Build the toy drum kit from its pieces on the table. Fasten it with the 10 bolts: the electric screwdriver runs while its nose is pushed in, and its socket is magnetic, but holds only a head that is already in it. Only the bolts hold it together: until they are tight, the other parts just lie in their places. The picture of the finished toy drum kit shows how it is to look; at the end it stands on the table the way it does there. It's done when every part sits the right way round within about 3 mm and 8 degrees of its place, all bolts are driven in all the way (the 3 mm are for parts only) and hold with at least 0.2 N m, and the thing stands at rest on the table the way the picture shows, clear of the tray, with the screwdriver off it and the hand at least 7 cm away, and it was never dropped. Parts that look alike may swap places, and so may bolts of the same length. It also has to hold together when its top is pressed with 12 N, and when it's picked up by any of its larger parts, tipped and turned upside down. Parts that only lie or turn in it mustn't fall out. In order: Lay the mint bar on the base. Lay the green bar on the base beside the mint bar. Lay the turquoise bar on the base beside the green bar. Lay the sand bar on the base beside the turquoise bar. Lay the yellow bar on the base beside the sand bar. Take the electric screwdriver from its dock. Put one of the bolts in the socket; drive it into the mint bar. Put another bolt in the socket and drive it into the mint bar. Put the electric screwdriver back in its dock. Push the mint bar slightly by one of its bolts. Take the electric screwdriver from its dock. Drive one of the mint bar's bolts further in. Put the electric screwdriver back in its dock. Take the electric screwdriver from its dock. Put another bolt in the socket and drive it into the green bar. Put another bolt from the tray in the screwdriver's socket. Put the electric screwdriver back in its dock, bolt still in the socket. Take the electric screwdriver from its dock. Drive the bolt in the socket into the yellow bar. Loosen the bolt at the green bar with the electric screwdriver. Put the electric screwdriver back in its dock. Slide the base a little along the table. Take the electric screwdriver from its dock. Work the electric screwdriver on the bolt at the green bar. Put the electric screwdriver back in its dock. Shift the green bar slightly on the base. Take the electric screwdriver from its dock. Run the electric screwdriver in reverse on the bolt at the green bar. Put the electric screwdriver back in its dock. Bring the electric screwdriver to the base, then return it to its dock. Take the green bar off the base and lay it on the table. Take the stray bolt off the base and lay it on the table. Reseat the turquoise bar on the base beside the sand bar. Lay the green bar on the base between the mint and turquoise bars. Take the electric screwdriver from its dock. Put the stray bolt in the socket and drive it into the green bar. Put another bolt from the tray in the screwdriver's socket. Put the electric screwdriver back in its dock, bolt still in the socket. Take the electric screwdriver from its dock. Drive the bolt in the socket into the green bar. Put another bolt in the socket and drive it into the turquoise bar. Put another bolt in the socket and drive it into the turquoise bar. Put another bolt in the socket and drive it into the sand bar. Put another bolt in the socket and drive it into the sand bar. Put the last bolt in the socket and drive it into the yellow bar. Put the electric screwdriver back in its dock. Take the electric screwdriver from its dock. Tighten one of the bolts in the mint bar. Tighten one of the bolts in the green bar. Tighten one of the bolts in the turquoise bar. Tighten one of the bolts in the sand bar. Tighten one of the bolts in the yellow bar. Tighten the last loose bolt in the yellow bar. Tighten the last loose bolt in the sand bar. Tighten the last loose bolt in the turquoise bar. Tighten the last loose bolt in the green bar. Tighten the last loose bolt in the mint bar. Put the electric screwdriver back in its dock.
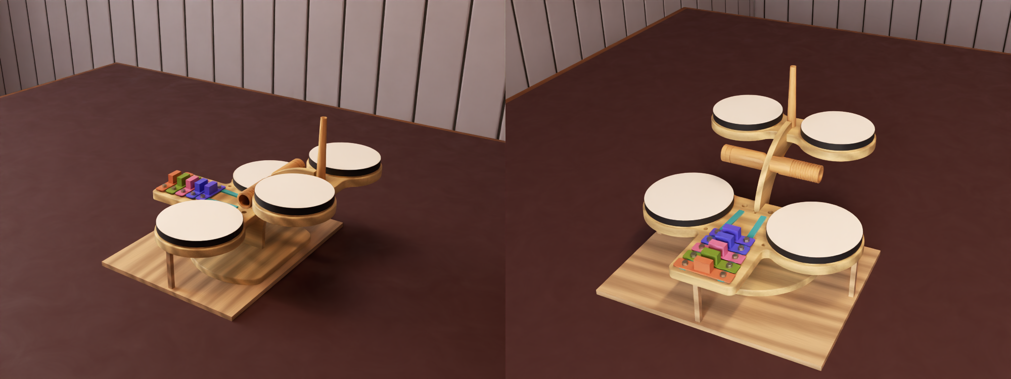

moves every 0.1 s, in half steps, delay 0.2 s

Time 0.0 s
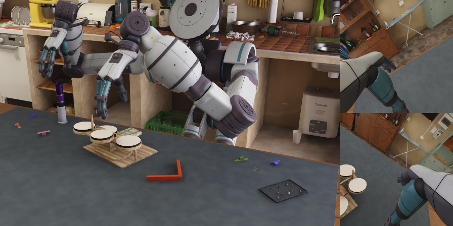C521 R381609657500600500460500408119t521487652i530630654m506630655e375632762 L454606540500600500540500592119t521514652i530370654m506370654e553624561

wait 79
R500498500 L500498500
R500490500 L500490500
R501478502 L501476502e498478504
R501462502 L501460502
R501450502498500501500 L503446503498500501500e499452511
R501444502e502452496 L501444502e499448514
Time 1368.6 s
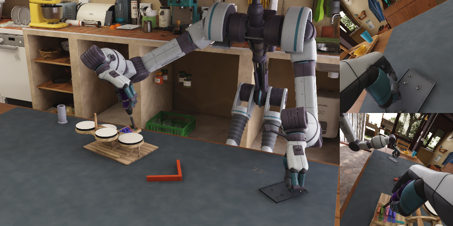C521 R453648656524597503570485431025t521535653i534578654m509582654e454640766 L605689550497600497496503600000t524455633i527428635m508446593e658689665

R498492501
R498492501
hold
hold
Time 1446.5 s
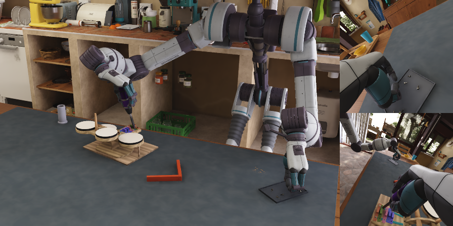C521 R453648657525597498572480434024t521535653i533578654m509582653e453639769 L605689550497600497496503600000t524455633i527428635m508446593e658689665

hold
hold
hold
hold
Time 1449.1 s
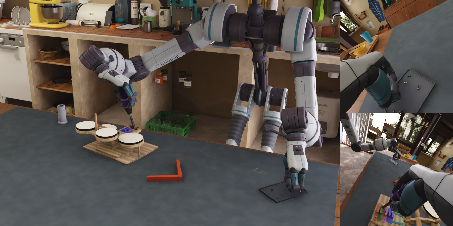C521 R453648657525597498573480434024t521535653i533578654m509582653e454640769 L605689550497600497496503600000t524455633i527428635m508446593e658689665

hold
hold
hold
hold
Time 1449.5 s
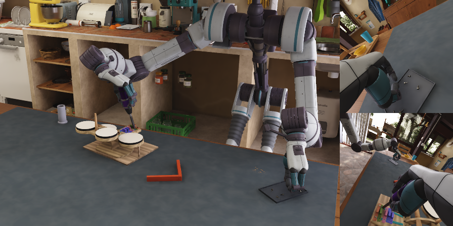C521 R453648657525597498573480434024t521535653i533578654m509582653e454640769 L605689550497600497496503600000t524455633i527428635m508446593e658689665

hold
hold
hold
hold
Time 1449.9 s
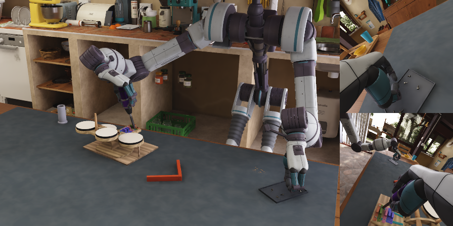C521 R453648657525597498573480434024t521535653i533578654m509582653e454640769 L605689550497600497496503600000t524455633i527428635m508446593e658689665

hold
hold
hold
R502500499
R503500501503510501500
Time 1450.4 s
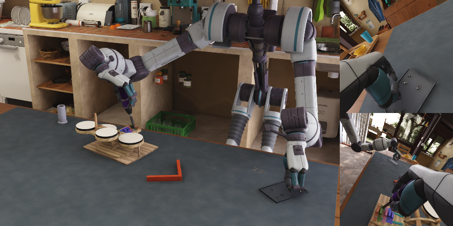C521 R453648657525597498573480434024t521535653i533578654m509582653e454640769 L605689550497600497496503600000t524455633i527428635m508446593e658689665

R503498501506520501500
R501498502507526500500t502526492
R500500500504526500500
R500500500504528500500
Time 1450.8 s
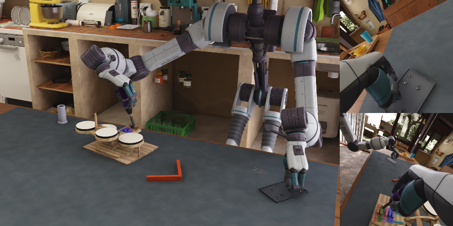C521 R453648657525597498566482427024t521535653i533578654m509582653e454639772 L605689550497600497496503600000t524455633i527428635m508446593e658689665

R500498500504528500500t502525492
R500498500504526500500i498491497
R502498499506526501500
R502498499507526500500
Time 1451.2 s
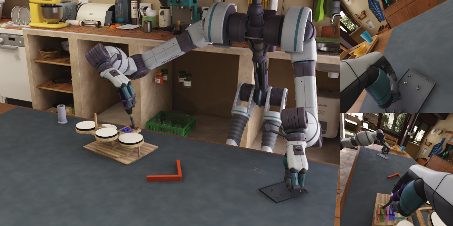C521 R453648656525597497549485414024t521535653i533578654m509582654e454638779 L605689550497600497496503600000t524455633i527428635m508446593e658689665

R503500501504526500500
R503502501504526500500
R504502502506528501500
R503502501506528501500t502526492
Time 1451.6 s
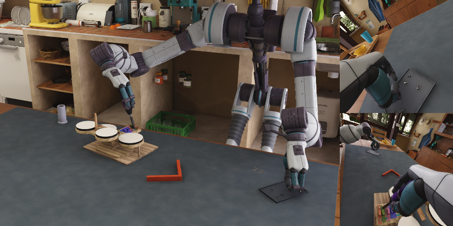C521 R453648656524597497534489406024t521535653i533578654m509582653e454636784 L605689550497600497496503600000t524455633i527428635m508446593e658689665

R501500502504526500500
R500500500506526499500
R500502500507526500500
R499500498506526501500t503526492
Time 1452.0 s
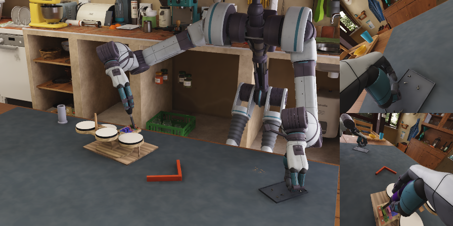C521 R454648656524597497512494401024t520535653i533578654m509582653e454634788 L605689550497600497496503600000t524455633i527428635m508446593e658689665

R502500499506526501500
R502500499506528501500
R502500499506528501500
R502500499506526499500
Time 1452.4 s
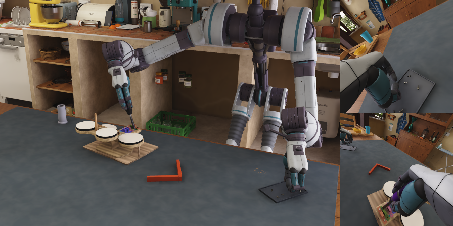C521 R453648656523597497493499400024t520535653i533578654m509582654e453632791 L605689550497600497496503600000t524455633i527428635m508446593e658689665

R503500501506526499500
R501500502506526501500
R501498502506526501500t504526492
R500500500506526501500
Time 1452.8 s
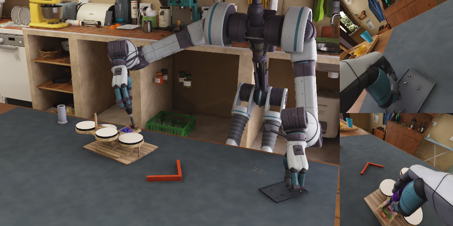C521 R454648656523597497474503404024t520535653i533578654m509582654e453630792 L605689550497600497496503600000t524455633i527428635m508446593e658689665

R499500498507526500500
R501500497507526500500i499490497
R502500499506526501500
R502500499503518501500
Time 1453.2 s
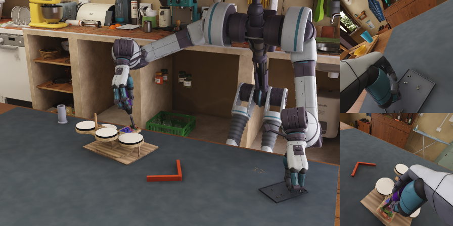C521 R453648656522597497458507409024t521535653i533578654m509582654e452630790 L605689550497600497496503600000t524455633i527428635m508446593e658689665

hold
R500500500t503525492
hold
hold
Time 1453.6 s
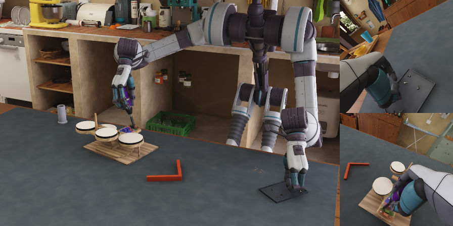C521 R454648656522598496449508414024t521535653i534578654m509582654e452630789 L605689550497600497496503600000t524455633i527428635m508446593e658689665

hold
hold
hold
Re497490502
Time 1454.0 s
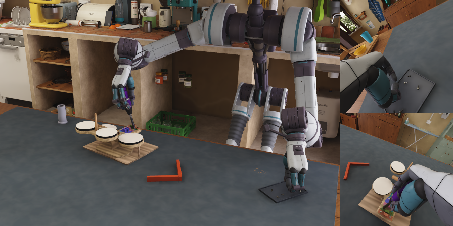C521 R454648656522598496449508414024t521535653i534578654m509582654e452630790 L605689550497600497496503600000t524455633i527428635m508446593e658689665

hold
hold
R501500502500500500500
hold
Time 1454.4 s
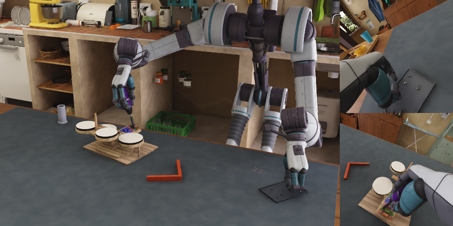C521 R454648656521598497449508414024t521535653i534578654m509582654e452629790 L605689550497600497496503600000t524455633i527428635m508446593e658689665

hold
hold
hold
hold
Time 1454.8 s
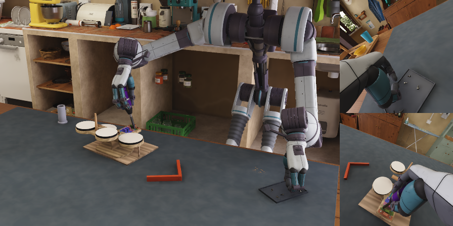C521 R454648656521598497449508414024t521535653i534578654m509582654e452629790 L605689550497600497496503600000t524455633i527428635m508446593e658689665

hold
hold
hold
hold
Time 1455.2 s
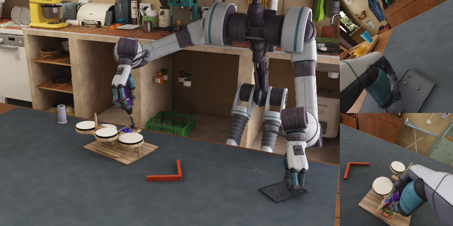C521 R454648656521598497449508414024t521535653i534578654m509582654e452629790 L605689550497600497496503600000t524455633i527428635m508446593e658689665

hold
hold
hold
hold
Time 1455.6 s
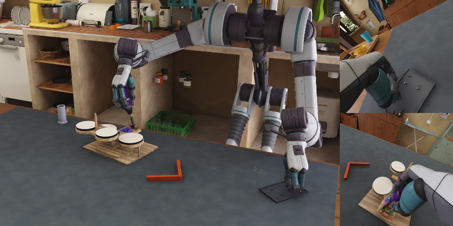C521 R454648656521598497449508414024t521535653i534578654m509582654e452629790 L605689550497600497496503600000t524455633i527428635m508446593e658689665

hold
hold
hold
hold
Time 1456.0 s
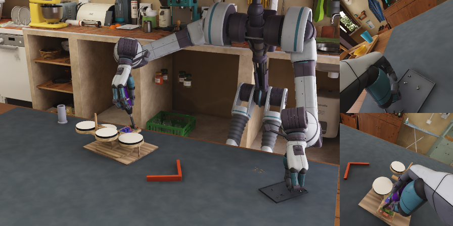C521 R454648656521598497449508414024t521535653i534578654m509582654e452629790 L605689550497600497496503600000t524455633i527428635m508446593e658689665

hold
hold
Rt504526492
hold
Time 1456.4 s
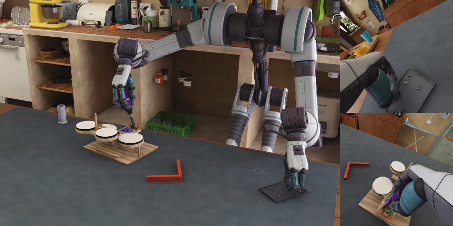C521 R454648656521598497449508414024t521535653i534578654m509582654e452629790 L605689550497600497496503600000t524455633i527428635m508446593e658689665

hold
hold
Rt503525492
hold
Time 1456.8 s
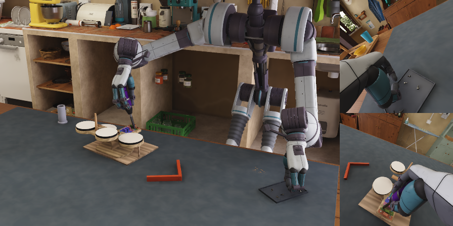C521 R454648656521598497449508414024t522535653i534578654m509582653e452629790 L605689550497600497496503600000t524455633i527428635m508446593e658689665

hold
hold
hold
hold
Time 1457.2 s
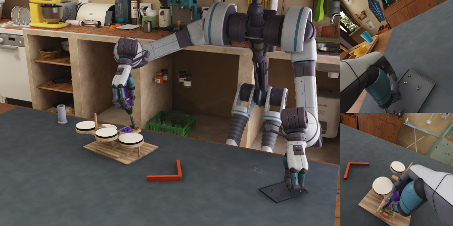C521 R454648656521598497449508414024t522535653i534578654m509582653e452629790 L605689550497600497496503600000t524455633i527428635m508446593e658689665

hold
hold
hold
hold
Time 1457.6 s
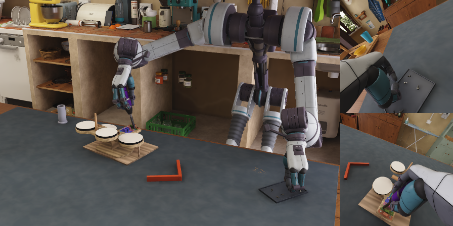C521 R454648656521598497449508414024t522535653i534578654m509582653e452629790 L605689550497600497496503600000t524455633i527428635m508446593e658689665

hold
hold
hold
Rt502525492
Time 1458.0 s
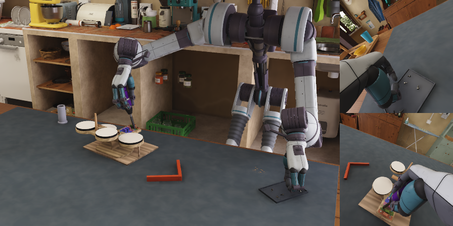C521 R454648656521598497449508414024t522535653i534578654m509582653e452629790 L605689550497600497496503600000t524455633i527428635m508446593e658689665

hold
hold
hold
hold
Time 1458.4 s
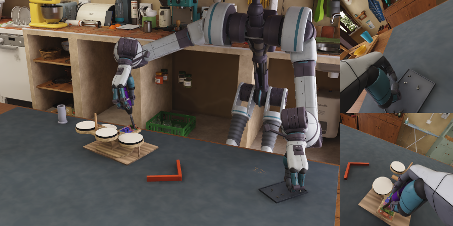C521 R454648656521598497449508414024t522535653i534578654m509582653e452629790 L605689550497600497496503600000t524455633i527428635m508446593e658689665

hold
hold
hold
hold
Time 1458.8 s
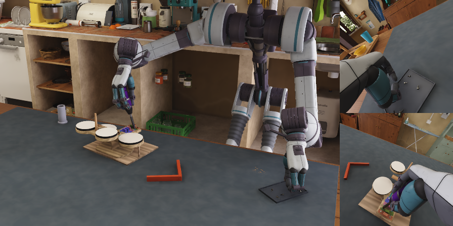C521 R454648656521598497449508414024t522535653i534578654m509582653e452629790 L605689550497600497496503600000t524455633i527428635m508446593e658689665

hold
hold
hold
hold
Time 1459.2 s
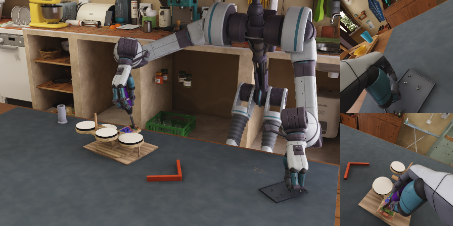C521 R454648656521598497449508414024t522535653i534578654m509582653e452629790 L605689550497600497496503600000t524455633i527428635m508446593e658689665

hold
hold
hold
hold
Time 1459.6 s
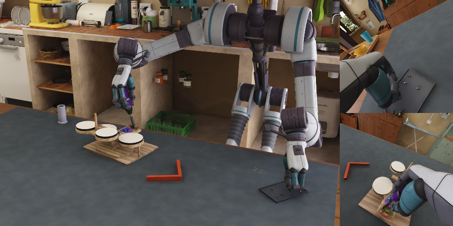C521 R454648656521598497449508414024t522535653i534578654m509582653e452629790 L605689550497600497496503600000t524455633i527428635m508446593e658689665

hold
hold
hold
hold
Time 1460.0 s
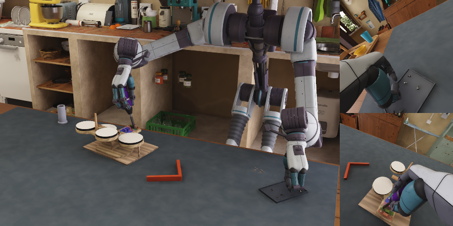C521 R454648656521598497449508414024t522535653i534578654m509582653e452629790 L605689550497600497496503600000t524455633i527428635m508446593e658689665

hold
hold
hold
hold
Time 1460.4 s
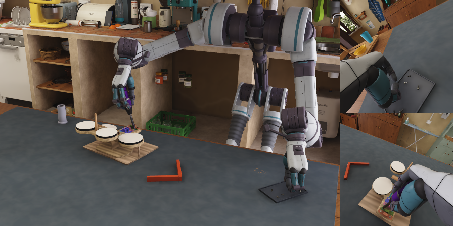C521 R454648656521598497449508414024t522535653i534578654m509582653e452629790 L605689550497600497496503600000t524455633i527428635m508446593e658689665

hold
hold
hold
hold
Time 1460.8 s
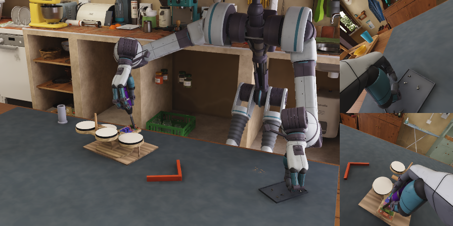C521 R454648656521598497449508414024t522535653i534578654m509582653e452629790 L605689550497600497496503600000t524455633i527428635m508446593e658689665

hold
hold
hold
hold
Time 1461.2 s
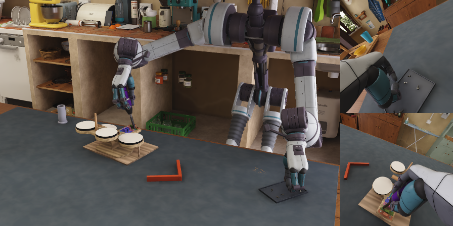C521 R454648656521598497449508414024t522535653i534578654m509582653e452629790 L605689550497600497496503600000t524455633i527428635m508446593e658689665

hold
R502498499
hold
R500496500
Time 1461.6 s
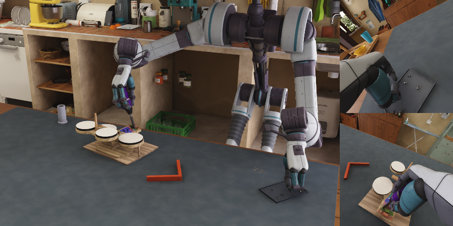C521 R454648656521598497449508414024t522535653i534578654m509582653e452629790 L605689550497600497496503600000t524455633i527428635m508446593e658689665

hold
R498496501498492501500
R500494500496478500500
R500494500493468500500
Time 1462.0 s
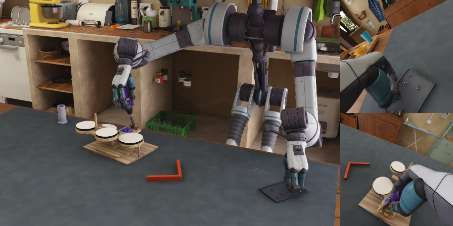C521 R454648656521598497449508414024t522535653i534578654m509582653e452629790 L605689550497600497496503600000t524455633i527428635m508446593e658689665

R499494503491466501500t501525492
R499494503490466499500
R499494503492466498500
R498494501493466500500m500486495
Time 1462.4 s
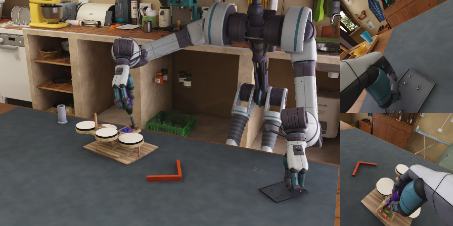C521 R454648656521598497470504405024t522535653i534578654m509582654e452628793 L605689550497600497496503600000t524455633i527428635m508446593e658689665

R498494501493466500500
R498494501493466500500
R498496501492466498500
R498496501492468498500
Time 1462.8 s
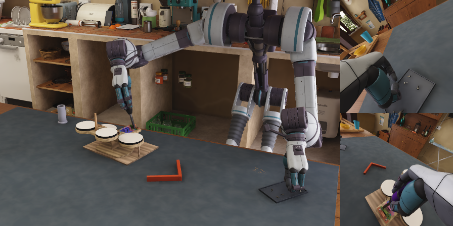C521 R454648656523597497497498400024t522535653i534578654m509582654e452630791 L605689550497600497496503600000t524455633i527428635m508446593e658689665

R498496501493466500500
R498496501493466500500
R500496500493466500500t501524493
R499496503493466500500i498491497
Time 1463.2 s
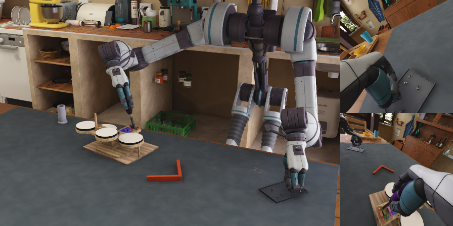C521 R453648656524597497521492403024t522535653i534578654m509582654e453633788 L605689550497600497496503600000t524455633i527428635m508446593e658689665

R499496503493466500500
R499496503493466500500
R498496501493466500500m500487495
R498496501493466500500t501523493
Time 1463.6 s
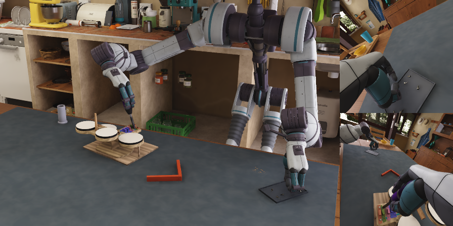C521 R453648657524597497542487410024t522535653i533578654m509582654e453635782 L605689550497600497496503600000t524455633i527428635m508446593e658689665

R498496501493466500500
R498496501494466501500t500523493
R499496498494466501500
R500496500496476500500
